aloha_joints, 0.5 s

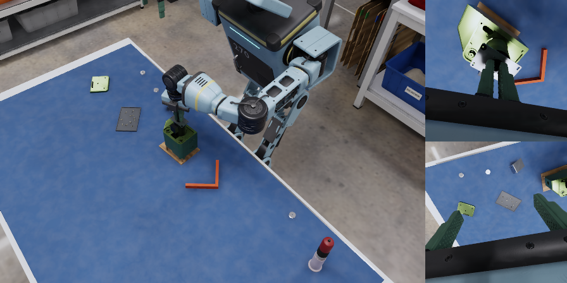R joints 11 125 39 115 -47 97 -137, 341 -327 479, 0 0 -100, 0 100 0, 110. L joints 106 13 -86 90 -95 93 -75, 474 4 212, 0 0 -100, -46 89 1, 8. Torso joints 455. Base. Camera 1017 871 1329, -40 -48 -78, -78 63 1
[1.843, 0.222, -1.496, 1.574, -1.652, 1.632, -1.313, 0.08, 0.195, 2.178, 0.686, 2.002, -0.826, 1.689, -2.399, 1.00, 0.455, 0.000, 0.000, 0.000]

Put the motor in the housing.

[1.826, 0.220, -1.508, 1.571, -1.669, 1.616, -1.314, 0.00, 0.196, 2.177, 0.686, 2.003, -0.826, 1.689, -2.398, 1.00, 0.455, 0.000, 0.000, 0.000]
